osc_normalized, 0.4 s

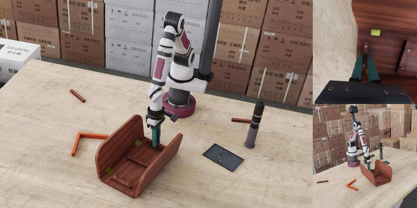R 316 -26 34, 3 8 -100, 96 -28 1, 12. Camera 1606 226 1195, -79 -16 -59, -25 97 7

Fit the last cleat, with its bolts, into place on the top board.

[0.003, 0.008, -0.013, 0.000, 0.001, -0.001, 1.00]
